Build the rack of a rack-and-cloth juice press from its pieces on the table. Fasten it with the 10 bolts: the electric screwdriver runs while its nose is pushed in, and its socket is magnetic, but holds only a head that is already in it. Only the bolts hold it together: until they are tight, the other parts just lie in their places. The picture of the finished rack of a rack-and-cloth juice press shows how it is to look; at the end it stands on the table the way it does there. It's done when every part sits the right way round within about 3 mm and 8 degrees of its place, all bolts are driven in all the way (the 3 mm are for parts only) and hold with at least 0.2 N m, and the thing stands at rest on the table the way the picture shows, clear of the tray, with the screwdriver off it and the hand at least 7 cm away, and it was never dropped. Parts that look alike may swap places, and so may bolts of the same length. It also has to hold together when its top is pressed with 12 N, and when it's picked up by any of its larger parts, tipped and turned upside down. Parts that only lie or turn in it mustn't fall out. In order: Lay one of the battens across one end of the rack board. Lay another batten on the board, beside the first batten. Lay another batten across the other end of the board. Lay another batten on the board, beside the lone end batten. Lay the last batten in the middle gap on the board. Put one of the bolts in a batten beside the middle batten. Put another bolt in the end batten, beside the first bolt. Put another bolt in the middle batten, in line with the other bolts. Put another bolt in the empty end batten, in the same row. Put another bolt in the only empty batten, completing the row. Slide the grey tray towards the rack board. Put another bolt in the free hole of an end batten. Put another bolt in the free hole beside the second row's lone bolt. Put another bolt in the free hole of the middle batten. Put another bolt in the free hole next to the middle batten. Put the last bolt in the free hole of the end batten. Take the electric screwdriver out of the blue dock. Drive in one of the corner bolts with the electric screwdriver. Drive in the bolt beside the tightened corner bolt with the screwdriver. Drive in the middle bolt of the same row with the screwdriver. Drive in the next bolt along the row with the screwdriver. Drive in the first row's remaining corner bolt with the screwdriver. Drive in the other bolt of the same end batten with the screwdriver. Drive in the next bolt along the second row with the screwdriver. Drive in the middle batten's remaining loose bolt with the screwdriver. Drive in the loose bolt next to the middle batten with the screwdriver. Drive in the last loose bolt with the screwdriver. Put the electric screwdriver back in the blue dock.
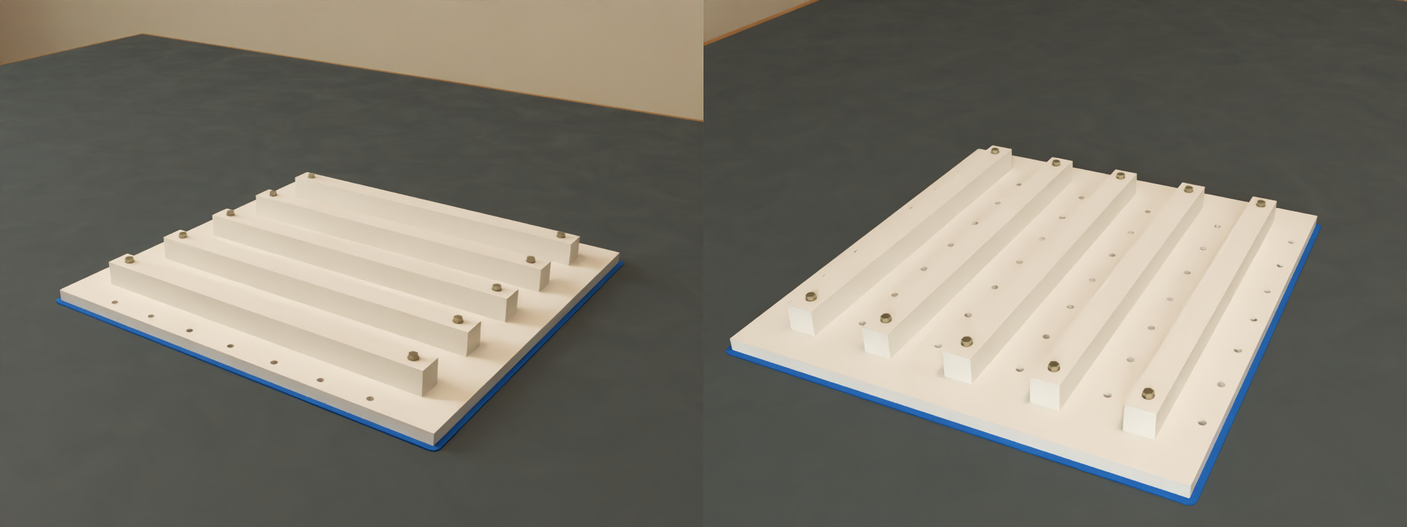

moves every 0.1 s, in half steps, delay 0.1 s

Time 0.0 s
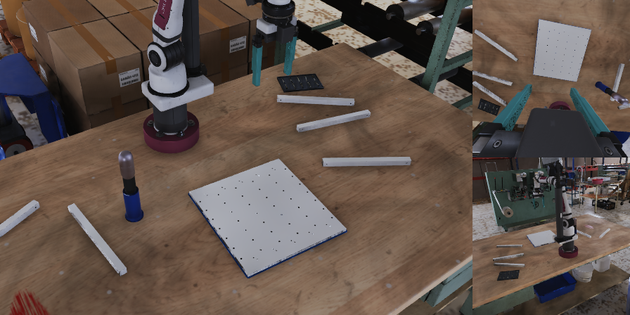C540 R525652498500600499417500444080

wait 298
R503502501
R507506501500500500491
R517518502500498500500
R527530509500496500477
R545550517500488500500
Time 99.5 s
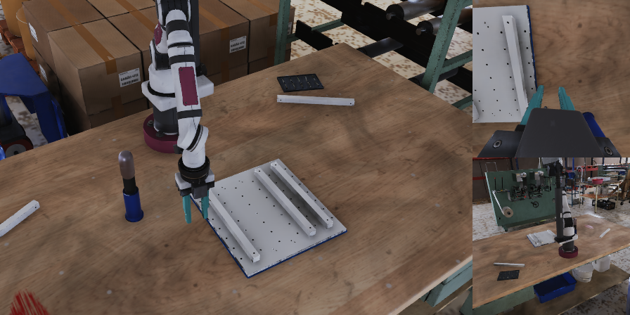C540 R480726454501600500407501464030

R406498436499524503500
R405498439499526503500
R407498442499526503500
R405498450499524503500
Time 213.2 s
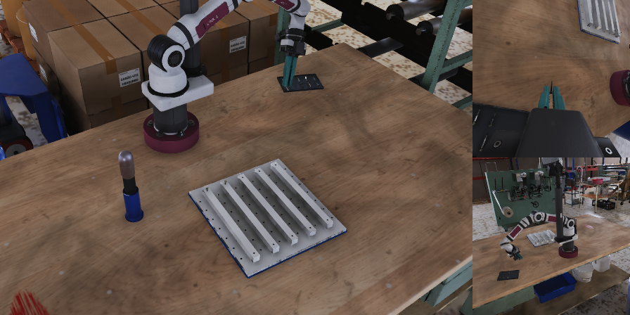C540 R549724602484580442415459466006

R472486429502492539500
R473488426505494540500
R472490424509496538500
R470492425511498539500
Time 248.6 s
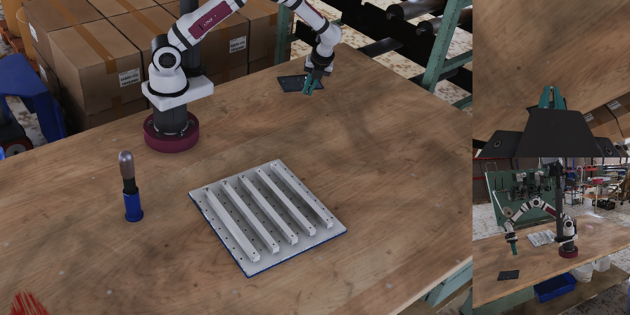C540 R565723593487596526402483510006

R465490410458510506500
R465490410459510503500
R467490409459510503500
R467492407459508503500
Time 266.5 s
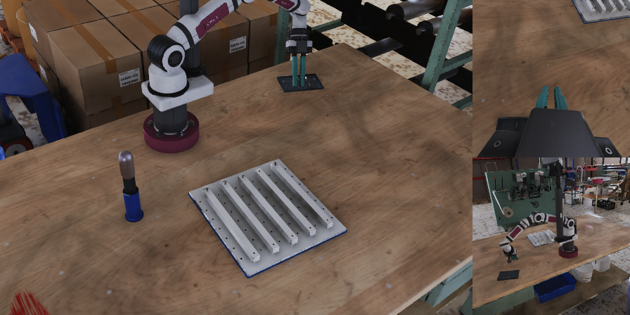C540 R559725606502582443401493487012

R524520585521492496500
R523528576520492494500
R520538564517494494500
R512538545511496494500
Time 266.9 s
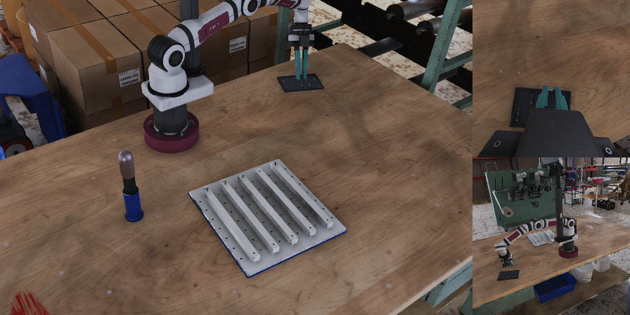C540 R565729624506589455402496481012

R508532525507496496500
R507524510
R504516503
hold
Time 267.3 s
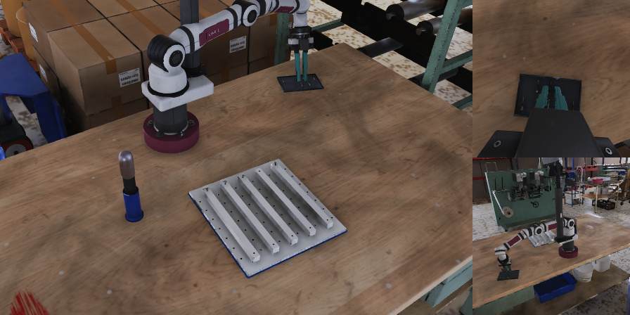C540 R566736630508591460402500479012

hold
hold
hold
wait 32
R502504499500504500500
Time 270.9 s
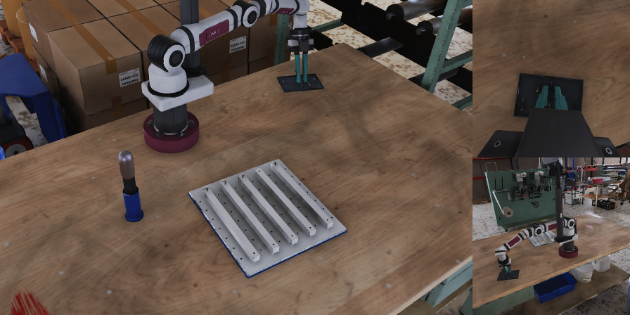C540 R566737631509591460402500478012

R502510499500506500500
R503514501500506500500
R503512501
R502508499
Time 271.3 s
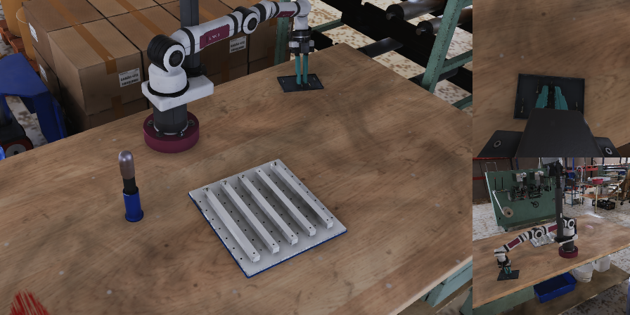C540 R567739631507591460402500482012

R502504499
hold
hold
R500500500500500500488
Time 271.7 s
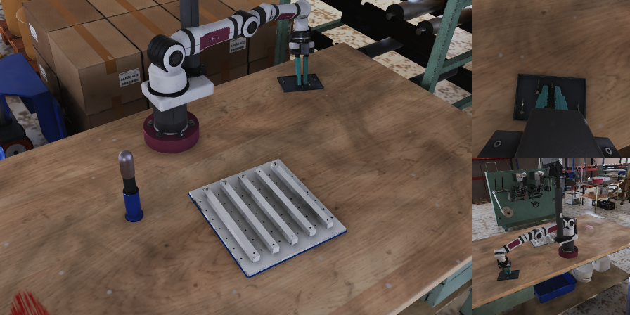C540 R567740631507591460402500482012

hold
hold
hold
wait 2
R500496500
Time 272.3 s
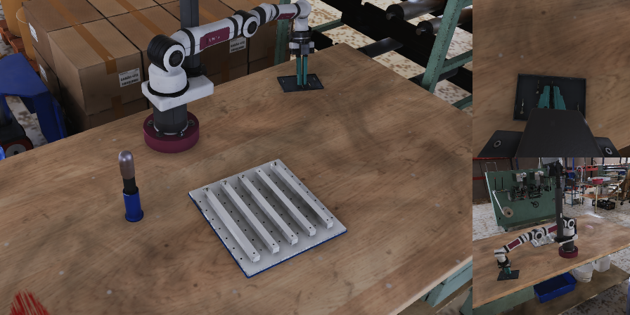C540 R567740631507591460402500482006

R500490500
R500482500
R500480500
R500482500
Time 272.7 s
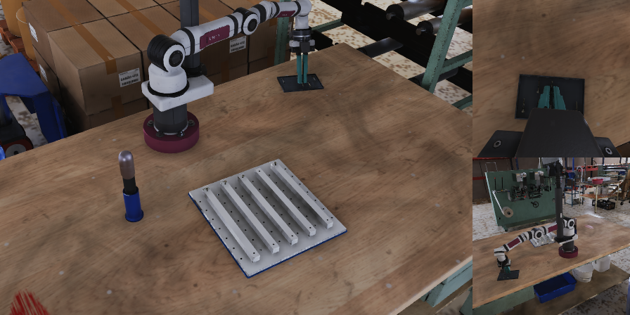C540 R567737631507591460402500482006

R500488500
hold
hold
hold
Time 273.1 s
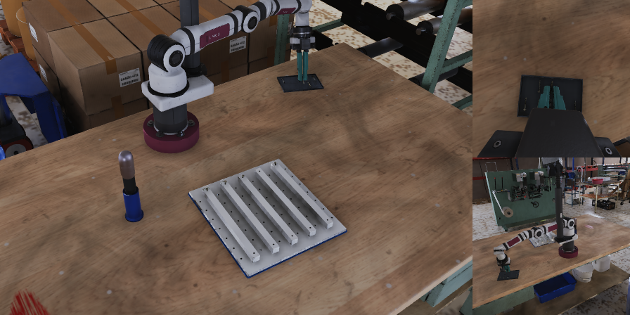C540 R567735631507591460402500482006

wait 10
R500498500
R499492498
R497484495499500503500
R493474481497500506500
R485470463493498513500
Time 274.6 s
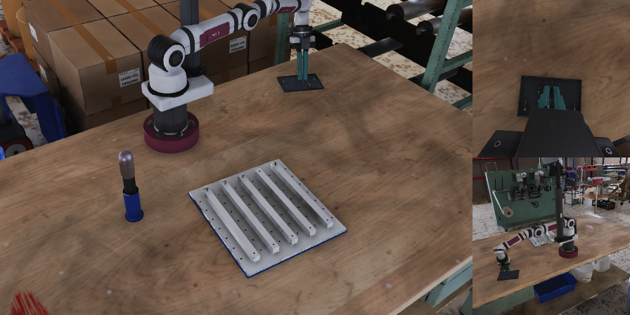C540 R567733630507591460402499482006

R476472440491496522500
R468476424490492532500
R466480421492490538500
R465484424496490540500
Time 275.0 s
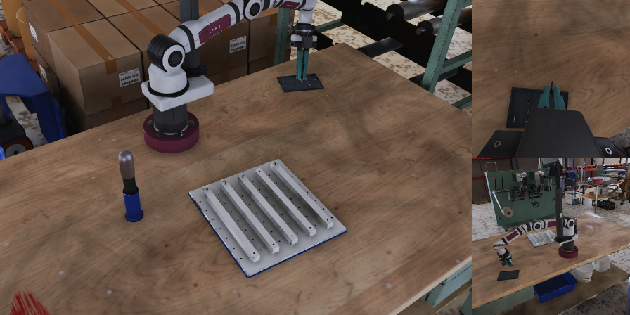C540 R563728620496589455403485479006

R468488424501490540500
R469488423502492539500
R465486424505492540500
R463482424508494541500
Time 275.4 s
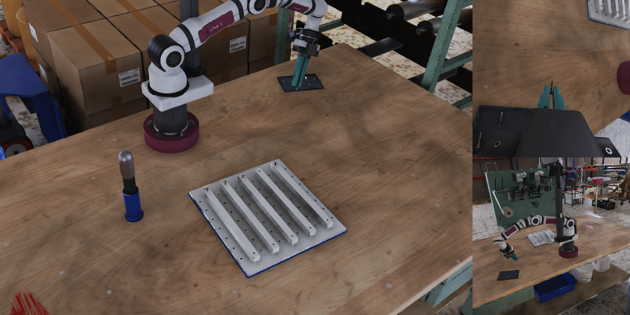C540 R556725604475585454413460472006

R462482423511496539500
R465484424515498537500
R468488424517500536500
R470490425520500535500
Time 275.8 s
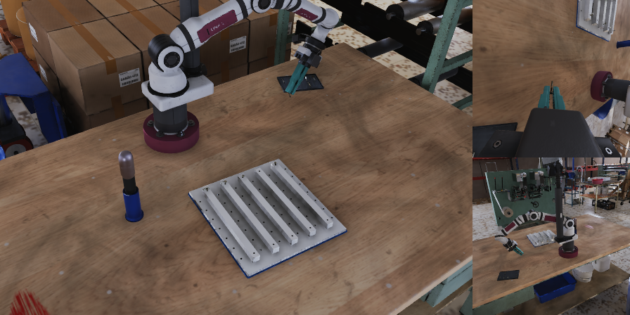C540 R549722589455580460427441465006

R469490426522502534500
R469490428525506532500
R473492431528508528500
R474494432529510526500
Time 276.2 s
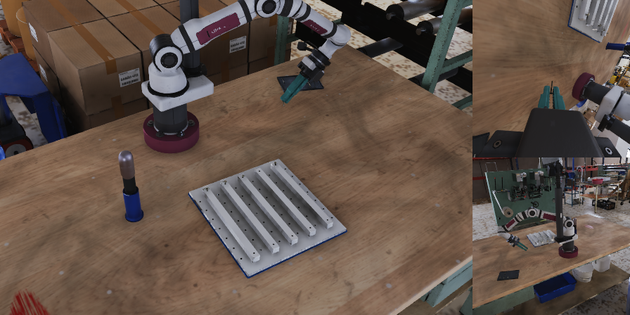C540 R543720574437573474441432456006

R474494432530510523500
R474494432532512519500
R476496436533514517500
R479498439533516512500
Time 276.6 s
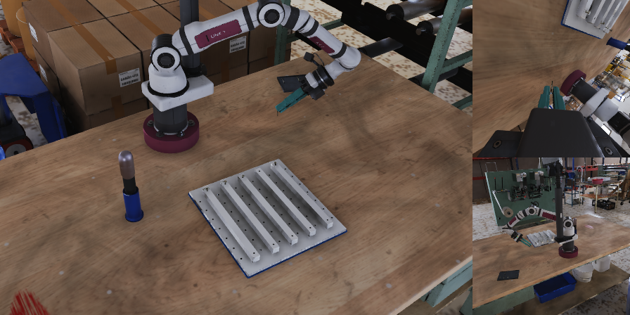C540 R538718560424565495447435445006

R479502439533516508500
R479502441534516505500
R481502442535518502500
R483500441533518499500
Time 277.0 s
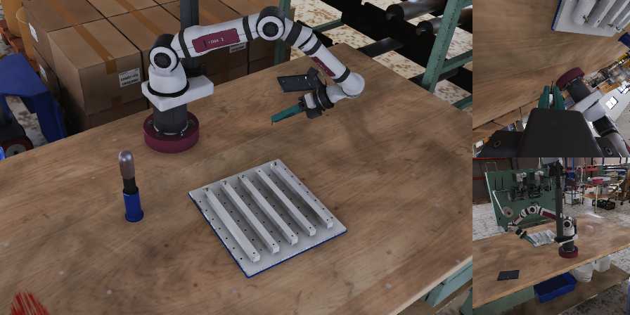C540 R534718548421559519444446437006

R483502441532520497500
R482504444532520492500
R482504444530520489500
R484502443528520485500
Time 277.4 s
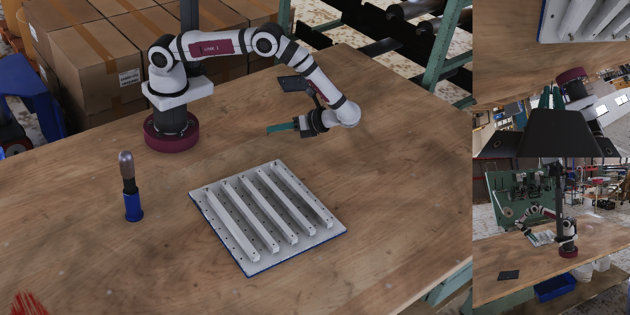C540 R531719537426553541435460435006

R485502445528520484500
R485506445527520482500
R487510439523520479500
R487514432519520476500
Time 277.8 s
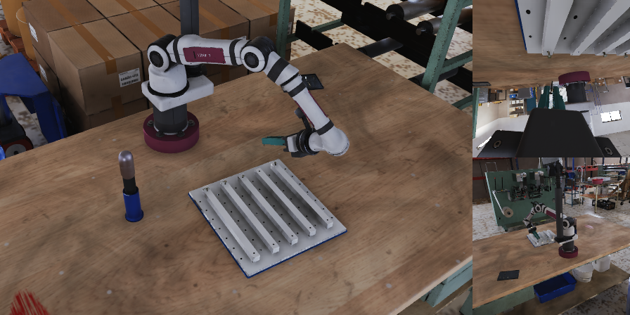C540 R527720524442549565421485440006

R486524433512520480500
R487534444506518486500
R490534467
R494526485499504498500
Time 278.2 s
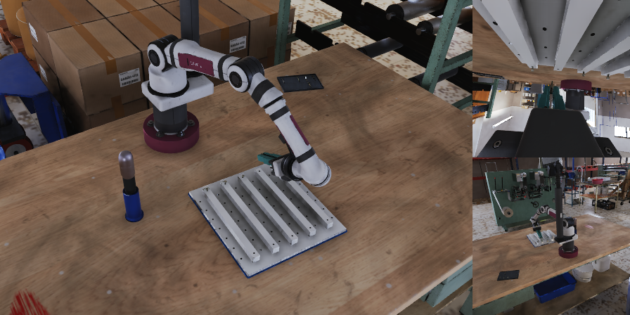C540 R524724512459548577412502452006

R498518496
R500510500
hold
hold
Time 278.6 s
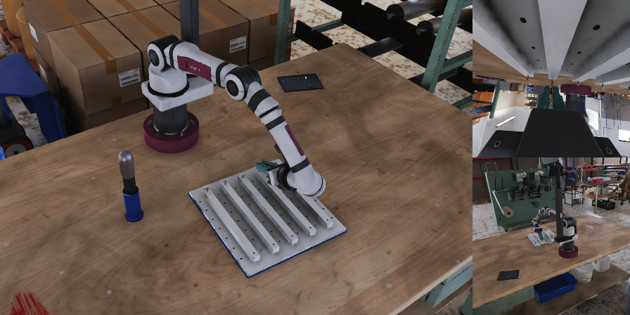C540 R524728510461549578411503454006

hold
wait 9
R500502500
hold
R499504498
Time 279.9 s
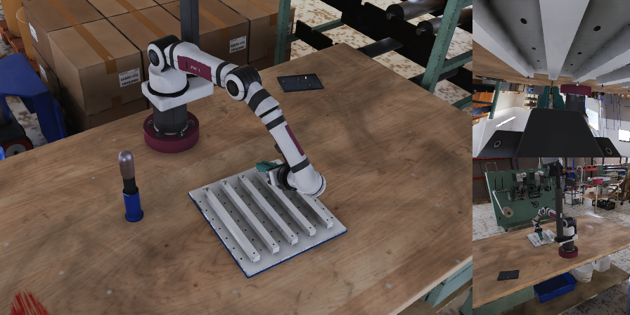C540 R524728510461549578412503453006

R499508498
R500510500
R500510500
R500508500
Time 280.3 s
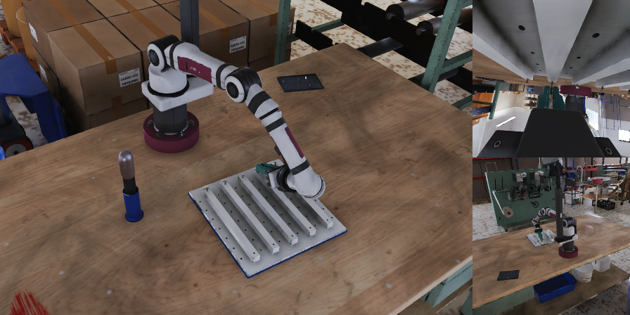C540 R524730510461549578412503453006

R500508500
R500508500
hold
R500502500500500500514
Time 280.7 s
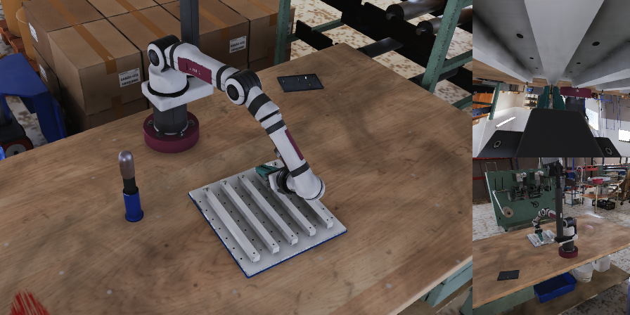C540 R523732510461549578412503453006

R500500500500500500507
hold
hold
hold
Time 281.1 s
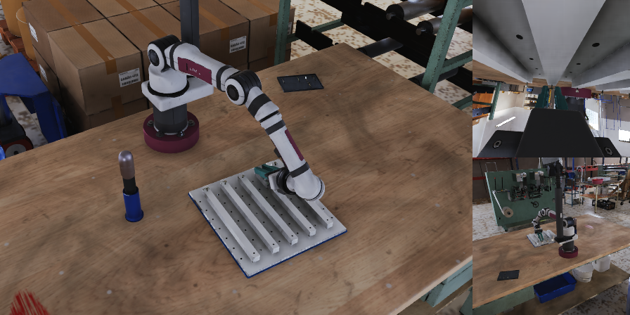C540 R523732510461549578412503453013

hold
hold
hold
hold
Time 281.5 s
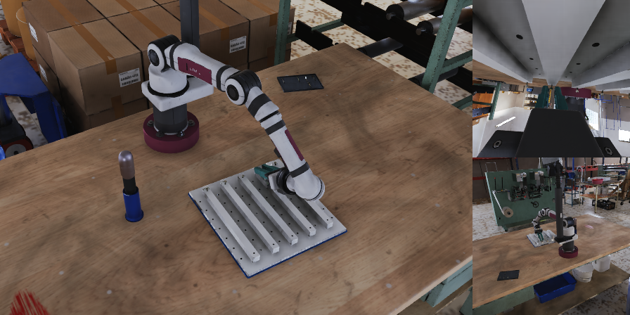C540 R523732510461549578412503453013

hold
hold
hold
hold
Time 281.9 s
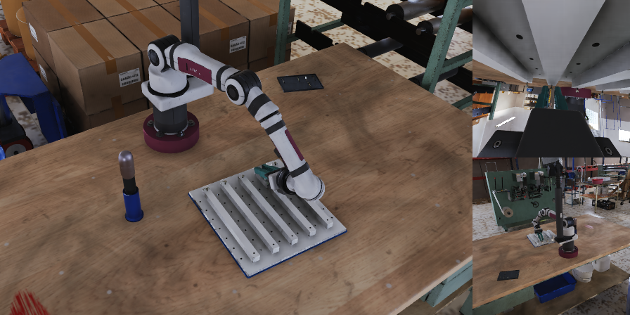C540 R523732510461549578412503453013

hold
hold
hold
hold
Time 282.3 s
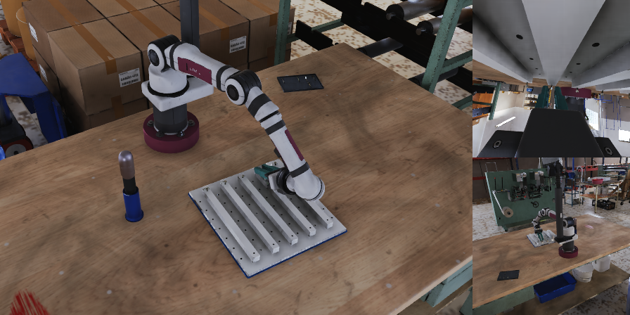C540 R523732510461549578412503453013

hold
hold
hold
hold
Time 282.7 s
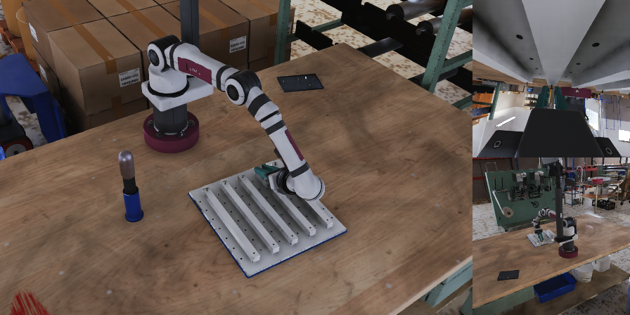C540 R523732510461549578412503453013

hold
hold
hold
hold
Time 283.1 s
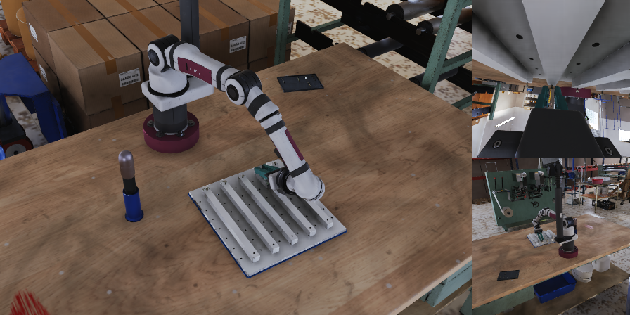C540 R523732510461549578412503453013

hold
hold
hold
hold
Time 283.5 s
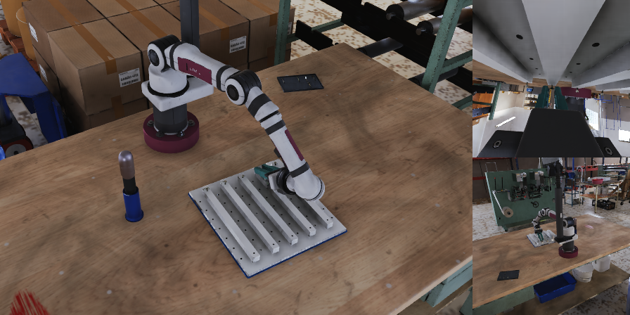C540 R523732510461549578412503453013

hold
hold
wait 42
R500494500
R501484502
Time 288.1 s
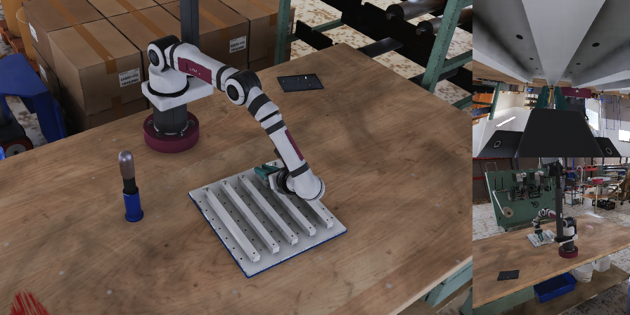C540 R523732510461549578412503453013

R503472510499496498500
R504462521499492498503
R507462539498482501500
R513470561496472502497
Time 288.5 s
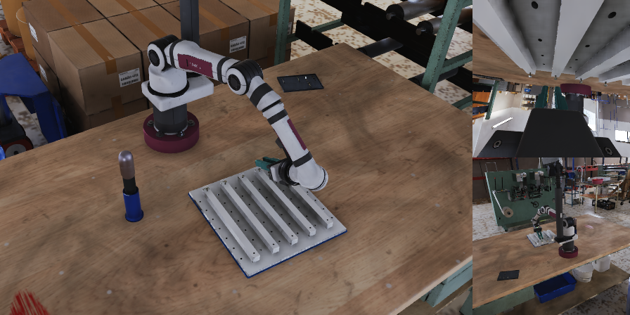C540 R524726512458550576413503450013

R518482570491466500500
R519488567490464498500
R518492565489464497500
R520494564488466495500
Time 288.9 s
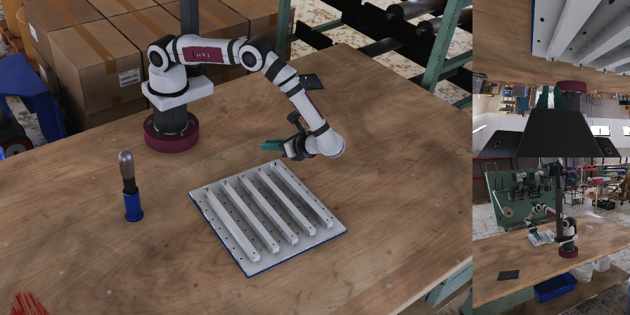C540 R527722526442554560428499431010

R521494563488466490500
R522494561487466489500
R522496561487466489500
R523498562488468486500
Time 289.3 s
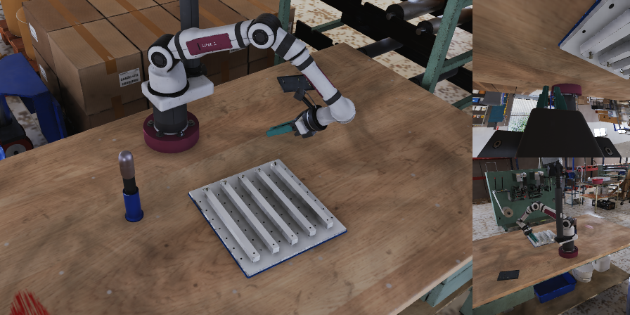C540 R532721538433563539447496415010

R522500565489468483500
R522500565491470482500
R524500569492470480500
R530502570491470478500
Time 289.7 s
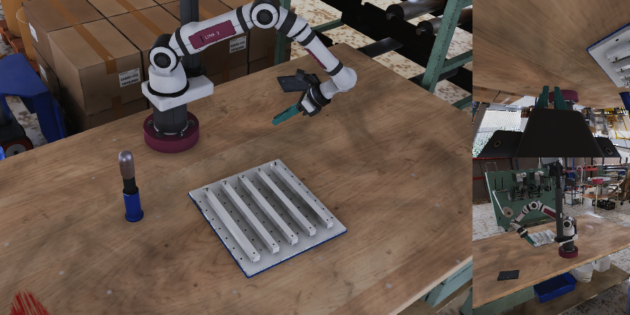C540 R536721552434573518467494406010

R531504574493472477500
R531506574494472476500
R531506577495474473500
R532508580499474471500
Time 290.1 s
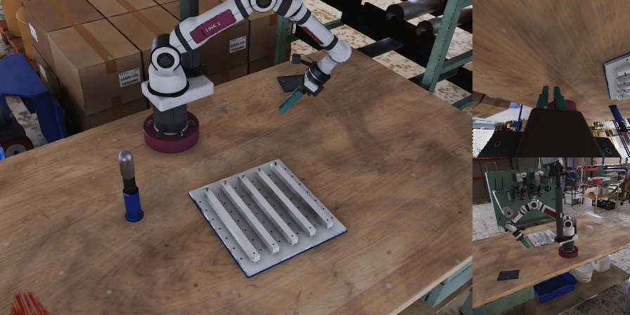C540 R542722567445584500487492401010

R534510584500476470500
R539510588502478470500
R542512593503480467500
R542512598506482468500
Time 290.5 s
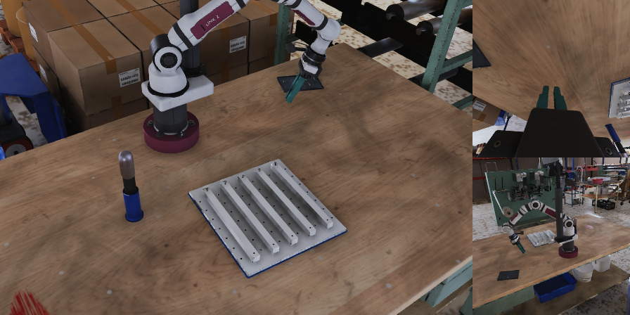C540 R550724584464593492503492400010

R541514601508482467500
R542516602512484467500
R543518606513488469500
R542518607514490470500
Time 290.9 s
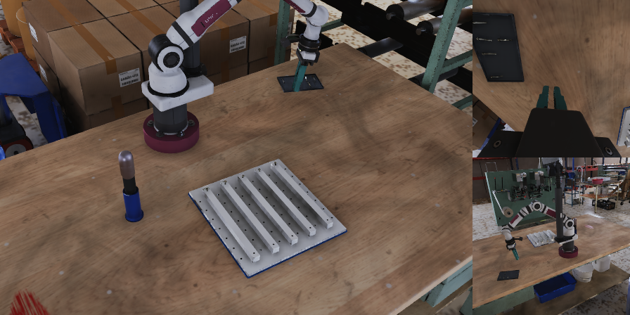C540 R558727605487599493514495401010

R536526592512492476500
R526538568509492486500
R515540537505496493500
R507534514
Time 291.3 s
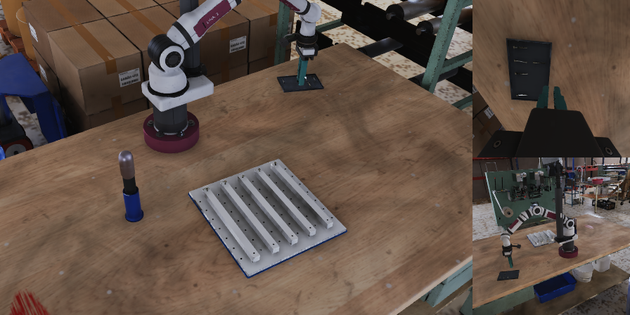C540 R564733622500600499520499402010

R504522503502500499500
R502514499
hold
R500502500
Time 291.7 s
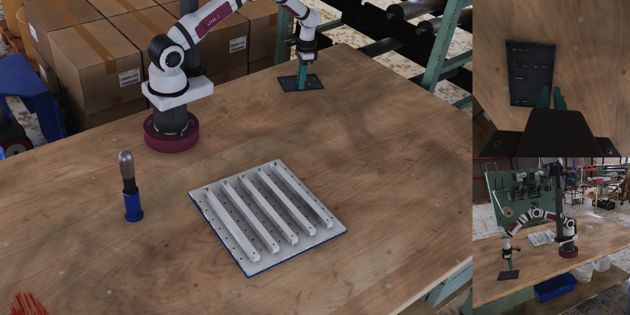C540 R565737623500600499520499402010

hold
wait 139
R500504500
R499512498
R499516498
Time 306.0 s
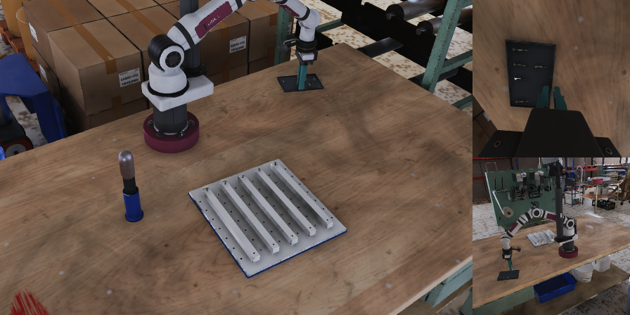C540 R565737623500600500520499402010

R499514498
R500510500
R500506500
hold
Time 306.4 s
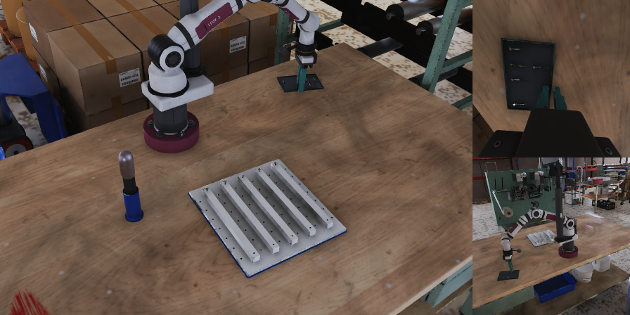C540 R565740623500600500520499402010

R500500500502500499490
hold
R499500498500500500500
hold
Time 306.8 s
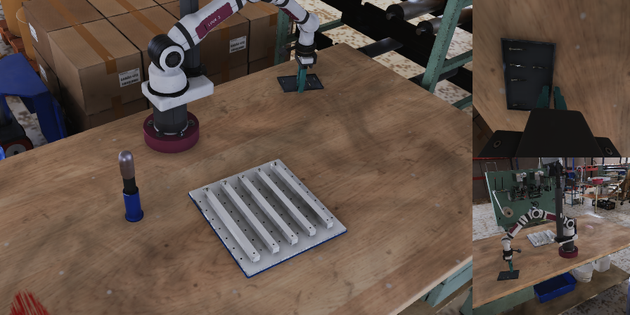C540 R565740623501600500520500402010

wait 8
R500498500
R499498498
R500498496
R499498489
